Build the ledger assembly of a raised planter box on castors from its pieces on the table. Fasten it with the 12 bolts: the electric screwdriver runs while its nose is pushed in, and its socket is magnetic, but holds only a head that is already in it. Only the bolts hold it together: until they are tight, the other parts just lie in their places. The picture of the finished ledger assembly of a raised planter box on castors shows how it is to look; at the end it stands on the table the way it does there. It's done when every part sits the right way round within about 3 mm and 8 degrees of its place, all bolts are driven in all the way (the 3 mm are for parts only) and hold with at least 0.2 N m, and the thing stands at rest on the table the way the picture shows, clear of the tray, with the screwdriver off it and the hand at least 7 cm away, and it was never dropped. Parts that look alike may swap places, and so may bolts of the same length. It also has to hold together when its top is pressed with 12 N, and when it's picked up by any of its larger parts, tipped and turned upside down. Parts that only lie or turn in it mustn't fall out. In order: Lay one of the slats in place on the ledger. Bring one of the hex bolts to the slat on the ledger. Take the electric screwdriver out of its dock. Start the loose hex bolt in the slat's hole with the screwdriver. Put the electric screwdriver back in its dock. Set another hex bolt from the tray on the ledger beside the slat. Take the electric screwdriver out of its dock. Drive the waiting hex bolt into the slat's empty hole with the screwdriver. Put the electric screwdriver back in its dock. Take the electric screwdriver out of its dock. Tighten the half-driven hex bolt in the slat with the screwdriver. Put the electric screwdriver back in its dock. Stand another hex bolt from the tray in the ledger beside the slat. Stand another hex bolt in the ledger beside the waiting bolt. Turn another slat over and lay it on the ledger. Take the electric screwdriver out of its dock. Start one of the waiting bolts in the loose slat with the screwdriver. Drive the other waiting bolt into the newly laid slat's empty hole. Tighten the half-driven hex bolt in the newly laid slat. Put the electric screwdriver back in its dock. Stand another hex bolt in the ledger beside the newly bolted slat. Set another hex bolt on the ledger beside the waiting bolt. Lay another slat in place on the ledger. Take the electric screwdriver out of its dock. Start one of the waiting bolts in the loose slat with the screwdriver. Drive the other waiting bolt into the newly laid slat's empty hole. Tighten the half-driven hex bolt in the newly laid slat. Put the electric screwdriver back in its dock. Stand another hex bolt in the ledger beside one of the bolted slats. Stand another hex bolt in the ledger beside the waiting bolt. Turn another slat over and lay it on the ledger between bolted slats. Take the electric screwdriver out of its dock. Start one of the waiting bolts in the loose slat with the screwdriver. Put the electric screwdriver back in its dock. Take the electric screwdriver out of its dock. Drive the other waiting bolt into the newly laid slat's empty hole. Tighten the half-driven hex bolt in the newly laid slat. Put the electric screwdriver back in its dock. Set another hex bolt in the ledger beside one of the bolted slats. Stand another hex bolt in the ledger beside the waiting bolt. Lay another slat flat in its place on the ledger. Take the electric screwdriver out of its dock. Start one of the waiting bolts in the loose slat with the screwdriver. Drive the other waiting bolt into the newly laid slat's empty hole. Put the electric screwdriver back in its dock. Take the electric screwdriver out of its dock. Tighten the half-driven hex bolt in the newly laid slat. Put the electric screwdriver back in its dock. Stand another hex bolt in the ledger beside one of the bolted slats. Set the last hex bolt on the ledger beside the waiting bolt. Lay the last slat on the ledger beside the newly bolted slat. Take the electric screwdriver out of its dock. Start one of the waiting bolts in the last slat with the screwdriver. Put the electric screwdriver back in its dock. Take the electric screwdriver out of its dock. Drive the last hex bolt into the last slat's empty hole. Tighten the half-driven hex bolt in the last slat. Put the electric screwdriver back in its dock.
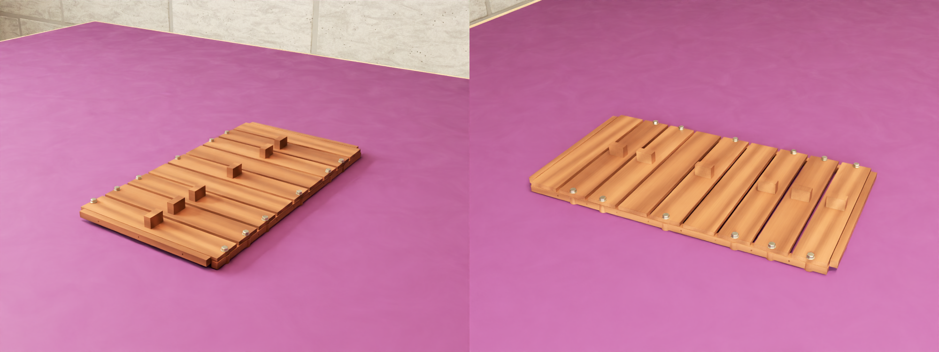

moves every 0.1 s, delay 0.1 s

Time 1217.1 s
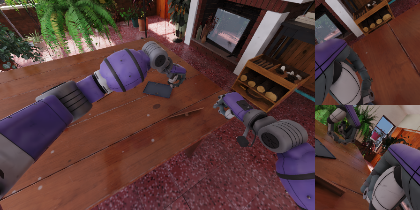C550 R564595335484584552475446580000t521544581i517548625m507544575r490540566e603581221 L526594366505600504421507438000t518459606i519447608m507455563r490457556e445558309 E513550

B486526515
B484529516
B483530517
B482532518
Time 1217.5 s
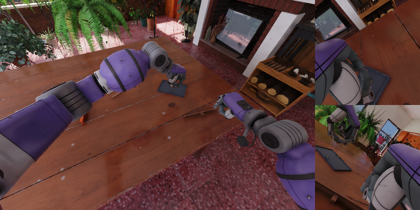C550 R564595335484584552475446580000t521544581i517548625m507544575r490540566e603581221 L526595366505600504421507438000t518459606i519447608m507455563r490457556e445558309 E513550

B482533518
B481535520
B480536521
B479537521
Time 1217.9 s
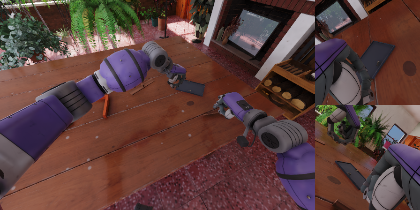C550 R564595335485584552475446580000t521544581i517548625m507544575r490540566e603581221 L526595366505600504421507438000t518459606i519447608m507455563r490457556e446558309 E513550

B478538521
B479538522
B478540523
B478540523
